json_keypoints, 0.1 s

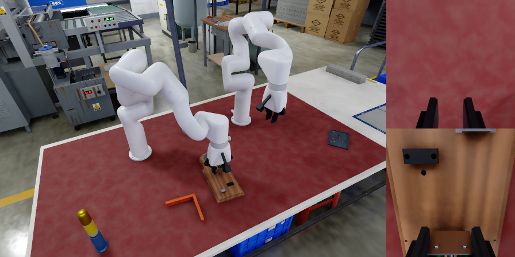R 404 -29 59, 1 -1 -100, -12 -99 1, 40. L 380 267 240, 0 0 -100, -99 -17 0, 25. Camera 1057 -404 858, -74 30 -60, 41 91 -6
{"right": {"points": [403.1, -27.9, 178.6, 407.7, 0.7, 58.4, 400.8, -58.4, 58.8]}, "left": {"points": [380.6, 267.5, 360.3, 358.5, 263.4, 240.4, 402.4, 271.0, 240.3]}}

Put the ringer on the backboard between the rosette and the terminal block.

{"right": {"points": [403.0, -27.9, 177.1, 407.0, -4.5, 57.0, 401.3, -53.0, 57.3]}, "left": {"points": [380.6, 267.5, 360.4, 358.5, 263.4, 240.4, 402.4, 271.0, 240.3]}}
